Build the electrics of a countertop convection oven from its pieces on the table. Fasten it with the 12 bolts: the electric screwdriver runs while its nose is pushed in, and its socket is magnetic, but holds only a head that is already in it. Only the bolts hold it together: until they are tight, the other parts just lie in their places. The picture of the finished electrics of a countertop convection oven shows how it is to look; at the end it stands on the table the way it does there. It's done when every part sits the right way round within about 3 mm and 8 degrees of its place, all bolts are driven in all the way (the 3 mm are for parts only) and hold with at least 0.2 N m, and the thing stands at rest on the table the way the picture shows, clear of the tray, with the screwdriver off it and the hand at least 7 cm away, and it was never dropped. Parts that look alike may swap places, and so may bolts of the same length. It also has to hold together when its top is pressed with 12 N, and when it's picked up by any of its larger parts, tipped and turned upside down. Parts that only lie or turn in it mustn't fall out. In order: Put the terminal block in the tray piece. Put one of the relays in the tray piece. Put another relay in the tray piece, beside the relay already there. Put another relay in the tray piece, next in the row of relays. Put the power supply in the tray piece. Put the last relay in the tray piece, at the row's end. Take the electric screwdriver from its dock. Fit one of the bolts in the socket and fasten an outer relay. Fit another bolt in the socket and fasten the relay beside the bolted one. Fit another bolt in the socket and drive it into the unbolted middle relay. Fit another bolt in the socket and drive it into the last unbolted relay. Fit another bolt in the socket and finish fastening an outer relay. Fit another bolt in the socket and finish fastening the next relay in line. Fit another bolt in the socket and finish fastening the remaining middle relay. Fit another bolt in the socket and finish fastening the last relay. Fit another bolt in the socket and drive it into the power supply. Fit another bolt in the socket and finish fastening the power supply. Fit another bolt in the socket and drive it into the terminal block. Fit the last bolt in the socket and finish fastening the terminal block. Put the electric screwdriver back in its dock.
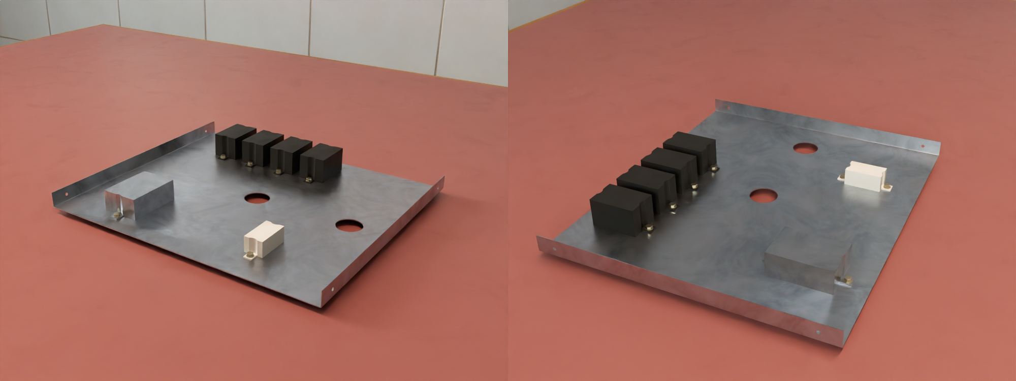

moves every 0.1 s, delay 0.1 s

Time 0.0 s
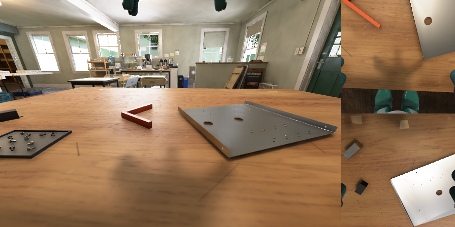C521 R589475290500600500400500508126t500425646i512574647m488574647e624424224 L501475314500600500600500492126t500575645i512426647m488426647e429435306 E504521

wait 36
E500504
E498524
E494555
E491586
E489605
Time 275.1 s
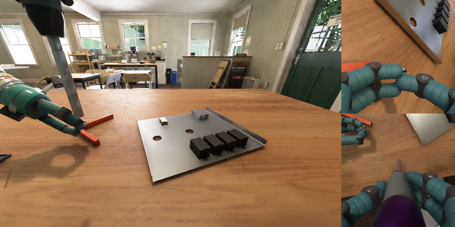C524 R470483287498600501599502484020t500480645i512518646m488517647e544438295 L449539312578561508555438444000t500506628i512496630m488497630e369464253 E500524

R518506534501489511500 L517500505501500491500
R520507539501487512500 L518500505501500491500
R520507540501487512500 L518500504501500490500i500502499
R519507539502487512500 L518500503501500490500
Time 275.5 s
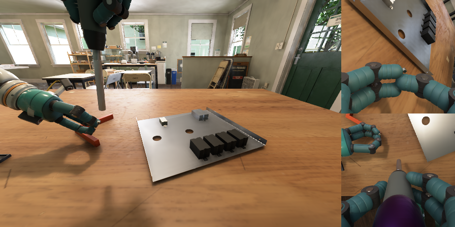C524 R476486300484599501599516499020t500480645i512518646m488517647e558445299 L456538314586550509546432442000t500506628i512496630m488497630e371471255 E500524

R516508535502488511500 L518500504501500491500
R511510527501490509500 L516500504501499492500
R506513519501494506500 L512501504501499493500t500497499m500502499e505511505
R499515509501497503500 L508501502i500503499
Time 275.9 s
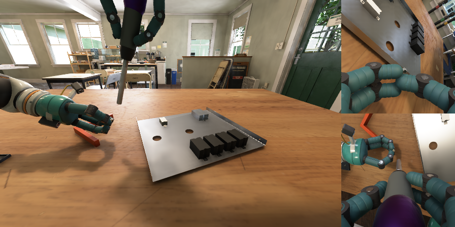C524 R482490315468595498593532517020t500481645i512518646m488517647e571455299 L464538316592538510536427441000t500506628i512497630m488497630e372479257 E500524

R495515503 L505500501500500498500t500496498m500503499
R495511500
R497506500500500500500
R499502499
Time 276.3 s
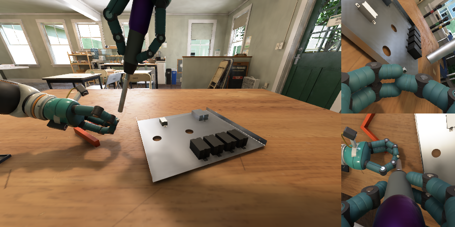C524 R481496318465594498592534520020t500481645i512518646m488517647e571460300 L467538317593534510533426441000t500505629i512497630m488497630e374481258 E500524

hold
hold
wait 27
R500500501
R498502502
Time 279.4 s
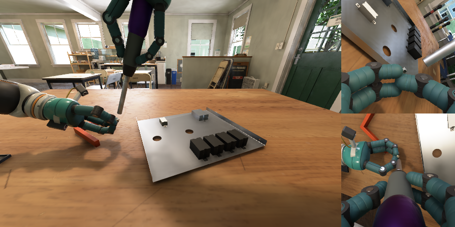C524 R481497318465594498592534520020t500481645i512518646m488517647e571460300 L466538317593534510533426441000t500505629i512497630m488497630e374481258 E500524

R497503503
R497503504
R497503504
R497505502
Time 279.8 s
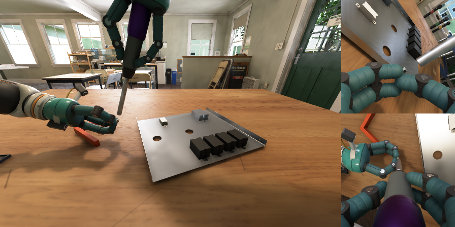C524 R480498319465594498592534520020t500481645i512518646m488517647e570461300 L466538317593534510533426441000t500505629i512497630m488497630e374481258 E500524

R498505500
R499504500 L500499500
R499502499
R499502499
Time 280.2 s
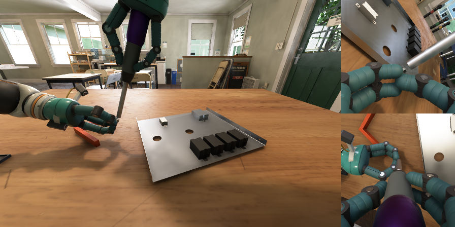C524 R479501319465594498592534520020t500481645i512518646m488517647e569462300 L466538317593534510533426441000t500505629i512497630m488497630e374481258 E500524

R499502499501498500500t500530485
R500501500502495500500
R500500500504487500500 Lt500497498
R500500499509475501500
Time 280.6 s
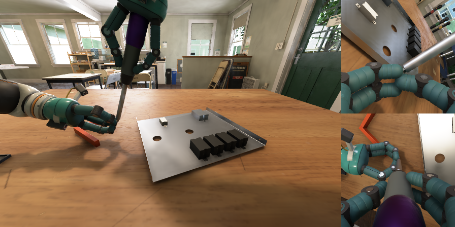C524 R479502319465594498591534524020t500480645i512518646m488517647e569463300 L466538317593534510533426441000t500505629i512497630m488497630e374481258 E500524

R499501499513465501500
R500501500514461501500
R500500500509475501500 Lt500496498i500504498
R500501500498506500500 L500500500t500498499i500502499m500501499
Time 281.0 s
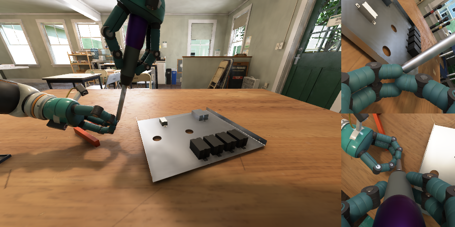C524 R478502319465594497569528567020t500480645i512518646m488517647e569464300 L466538317593534510533426441000t500505629i512497630m488497630e374481258 E500524

R500500500488532499500
R500500500484543498500 Lm500502499
R499499499483547498500
R499499499483547498500
